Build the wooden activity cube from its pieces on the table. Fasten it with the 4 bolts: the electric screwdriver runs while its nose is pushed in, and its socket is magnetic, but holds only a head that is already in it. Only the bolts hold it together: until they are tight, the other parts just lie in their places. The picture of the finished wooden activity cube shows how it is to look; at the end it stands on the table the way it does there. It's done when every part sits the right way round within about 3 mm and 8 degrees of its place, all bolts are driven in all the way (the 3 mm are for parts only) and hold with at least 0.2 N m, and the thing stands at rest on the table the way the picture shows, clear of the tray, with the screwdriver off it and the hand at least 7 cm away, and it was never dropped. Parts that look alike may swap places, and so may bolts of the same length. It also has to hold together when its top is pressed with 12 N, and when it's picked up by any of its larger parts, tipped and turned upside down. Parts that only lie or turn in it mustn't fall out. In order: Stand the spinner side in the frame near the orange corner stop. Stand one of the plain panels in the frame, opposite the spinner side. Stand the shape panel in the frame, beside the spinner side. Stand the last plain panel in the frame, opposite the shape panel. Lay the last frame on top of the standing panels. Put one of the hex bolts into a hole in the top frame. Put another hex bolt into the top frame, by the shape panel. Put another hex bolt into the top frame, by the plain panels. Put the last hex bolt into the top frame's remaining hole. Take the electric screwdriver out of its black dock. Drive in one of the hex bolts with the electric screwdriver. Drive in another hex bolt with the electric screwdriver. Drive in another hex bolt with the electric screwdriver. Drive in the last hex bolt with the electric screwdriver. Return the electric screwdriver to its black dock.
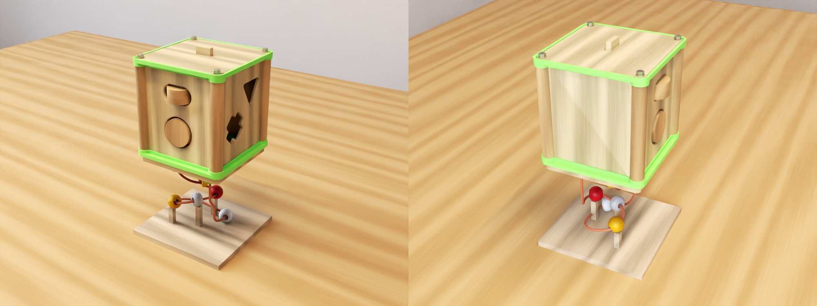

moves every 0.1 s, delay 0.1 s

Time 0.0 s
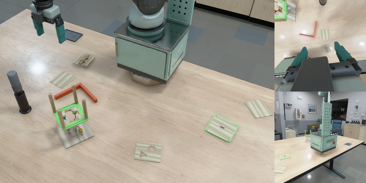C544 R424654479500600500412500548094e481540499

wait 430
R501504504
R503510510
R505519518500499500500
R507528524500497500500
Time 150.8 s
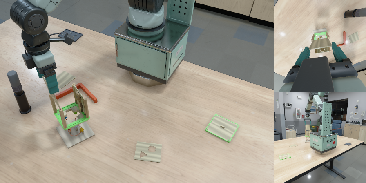C544 R436651412500600500444500583077e488552461

R504501503496500505500
R502501502
hold
hold
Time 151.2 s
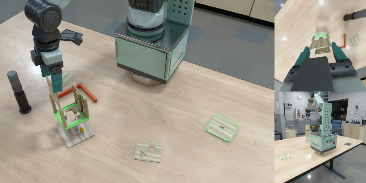C544 R438651413492599494443500583077e492549465

hold
Re490498508
hold
hold
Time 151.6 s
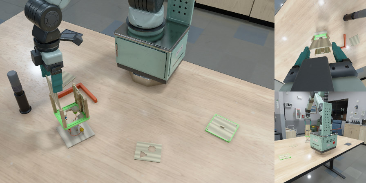C544 R438651413492599494444500583077e490548466

hold
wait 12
R500501500
R500504500
R501507500
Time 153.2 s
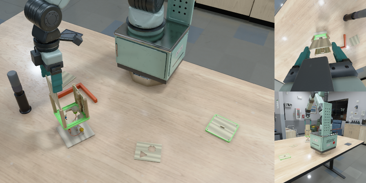C544 R438652413492599494444500583077e489548467

R500511500
R500515500
R500518500
R500520500
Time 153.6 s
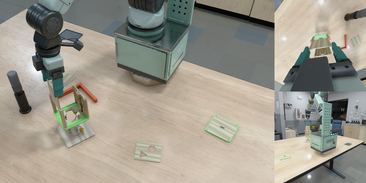C544 R438657413492600494444500583077e488550465

R499521501
R500519501
R500517500
R501514500
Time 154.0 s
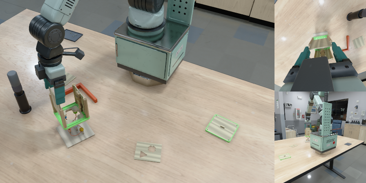C544 R438665413492600494443500582077e485553462

R500511500
R500509500
R500506500
R501504500
